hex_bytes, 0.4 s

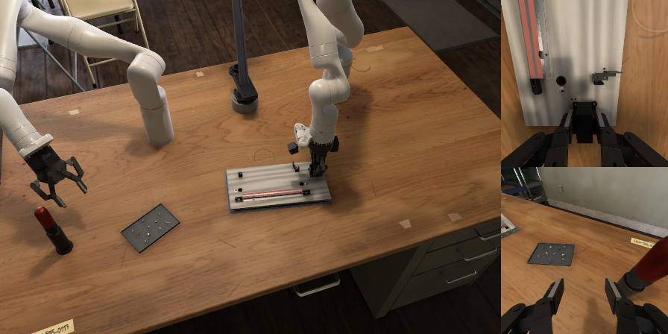R -497 974 701, 59 60 -54, -67 -1 -74, 60. L 205 1055 866, 0 100 0, -12 0 99, 30. Camera 1109, 0 77 63, 100 0 0

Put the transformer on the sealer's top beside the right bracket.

6CBA5F6E17FDBA88084CB800800800800800800C49
